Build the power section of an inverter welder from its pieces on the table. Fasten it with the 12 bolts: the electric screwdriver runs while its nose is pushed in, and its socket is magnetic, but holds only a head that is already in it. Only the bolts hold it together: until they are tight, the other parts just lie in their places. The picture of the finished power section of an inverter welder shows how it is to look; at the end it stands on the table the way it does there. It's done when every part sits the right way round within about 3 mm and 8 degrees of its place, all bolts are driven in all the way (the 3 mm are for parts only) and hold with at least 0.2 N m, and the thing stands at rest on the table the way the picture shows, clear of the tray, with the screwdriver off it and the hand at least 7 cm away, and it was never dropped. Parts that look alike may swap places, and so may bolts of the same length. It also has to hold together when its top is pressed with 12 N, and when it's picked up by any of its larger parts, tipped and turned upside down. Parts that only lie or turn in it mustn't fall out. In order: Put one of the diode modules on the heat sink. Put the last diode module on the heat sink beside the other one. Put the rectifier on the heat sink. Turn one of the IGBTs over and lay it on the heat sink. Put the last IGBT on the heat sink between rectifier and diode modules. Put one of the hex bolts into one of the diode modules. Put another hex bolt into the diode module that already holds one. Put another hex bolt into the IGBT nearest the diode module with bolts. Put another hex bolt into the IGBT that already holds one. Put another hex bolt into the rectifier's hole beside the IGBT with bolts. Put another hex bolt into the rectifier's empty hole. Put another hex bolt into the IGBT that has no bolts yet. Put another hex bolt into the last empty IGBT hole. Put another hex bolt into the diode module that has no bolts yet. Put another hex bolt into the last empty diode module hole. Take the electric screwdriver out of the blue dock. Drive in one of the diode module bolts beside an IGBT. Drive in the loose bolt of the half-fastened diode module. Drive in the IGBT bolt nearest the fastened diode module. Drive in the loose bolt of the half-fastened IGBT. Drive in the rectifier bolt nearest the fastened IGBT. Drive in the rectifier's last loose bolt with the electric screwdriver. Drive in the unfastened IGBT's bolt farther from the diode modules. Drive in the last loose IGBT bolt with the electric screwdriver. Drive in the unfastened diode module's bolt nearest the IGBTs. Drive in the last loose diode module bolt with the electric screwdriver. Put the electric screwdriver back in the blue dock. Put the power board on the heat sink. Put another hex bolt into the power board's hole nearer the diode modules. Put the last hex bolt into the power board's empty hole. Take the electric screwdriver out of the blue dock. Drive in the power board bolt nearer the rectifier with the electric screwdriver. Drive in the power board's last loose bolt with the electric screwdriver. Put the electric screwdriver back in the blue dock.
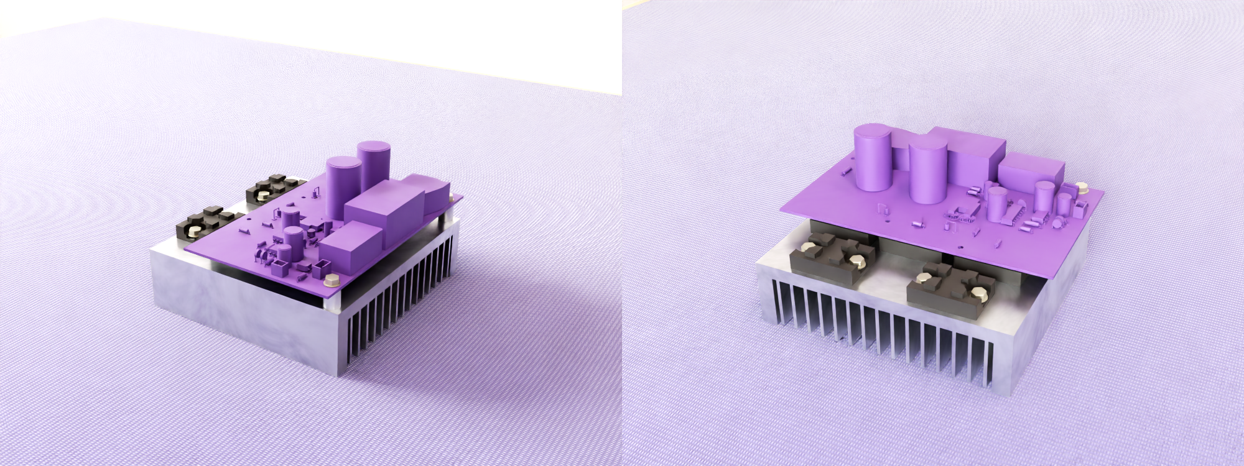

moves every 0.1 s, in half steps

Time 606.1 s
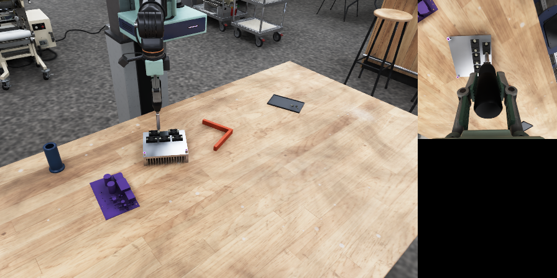C537 R461626475501600501482499598033e457570499

R499518498
R499522498
R500522500
R500518500
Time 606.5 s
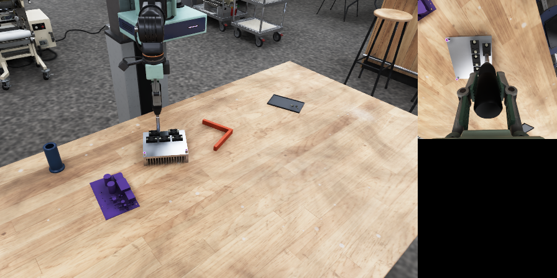C537 R461629475501600501482499598033e457572499

R500514500
R500512500
hold
R500506500
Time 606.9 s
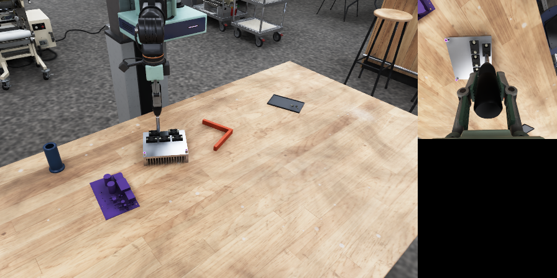C537 R461630475501600501481499598033e457573499

hold
hold
R500508500
hold
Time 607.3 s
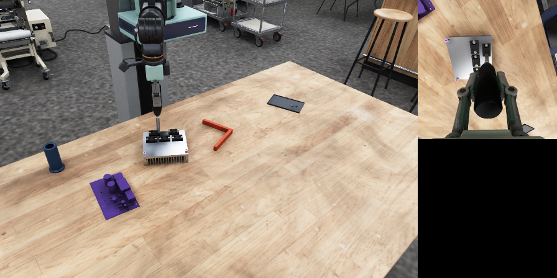C537 R461630475501600501481499598033e457573499

hold
hold
hold
hold
